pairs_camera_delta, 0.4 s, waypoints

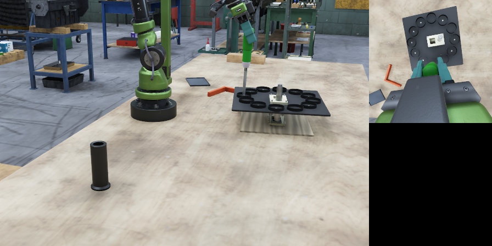R 228 -288 1468, 43 87 25, -13 33 -93, 36. Camera 504, 1 -94 -33

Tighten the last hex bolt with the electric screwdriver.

position x=+0 y=-5 z=-2 rotation rx=-0.1 ry=+0.0 rz=+0.1 grip=-10
